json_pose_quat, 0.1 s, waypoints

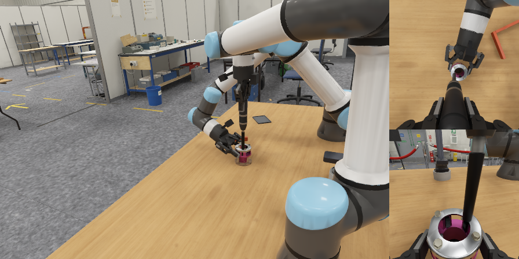R 392 -22 52, -89 21 -41, 23 97 1, 68. L 371 3 269, 2 -1 -100, 0 -100 1, 31. Camera 34 938 586, 48 -79 -38, -87 -49 -8
{"right": {"position": [0.392, -0.022, 0.052], "rotation": [0.540, -0.096, -0.834, -0.066], "gripper": 0.068}, "left": {"position": [0.371, 0.003, 0.269], "rotation": [0.007, 1.000, 0.000, 0.011], "gripper": 0.031}}

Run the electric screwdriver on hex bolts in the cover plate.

{"right": {"rotation": [0.540, -0.096, -0.834, -0.065], "gripper": 0.058}, "left": {"position": [0.369, 0.004, 0.266], "rotation": [-0.001, 1.000, -0.001, 0.004], "gripper": 0.000}}
